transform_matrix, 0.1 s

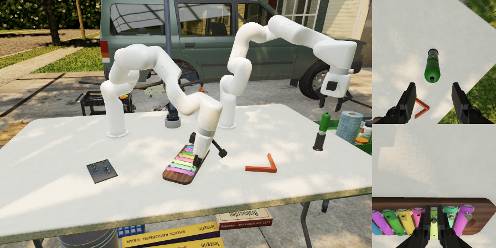R 486 50 807, -12 -18 -98, 85 -52 -1, 10. L 424 694 999, 0 0 -100, 87 50 0, 60. Camera 1308 -144 1360, -90 16 -41, 17 99 0
right matrix: 0.511 0.851 -0.119 0.486 0.832 -0.525 -0.179 0.050 -0.215 -0.008 -0.977 0.807; gripper: 0.010
left matrix: -0.495 0.869 0.000 0.424 0.869 0.495 0.001 0.694 0.001 0.001 -1.000 0.999; gripper: 0.060

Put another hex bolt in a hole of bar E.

right matrix: 0.511 0.851 -0.119 0.489 0.832 -0.525 -0.179 0.051 -0.215 -0.008 -0.977 0.807; gripper: 0.025
left matrix: -0.496 0.869 0.000 0.424 0.869 0.496 0.001 0.694 0.001 0.001 -1.000 0.999
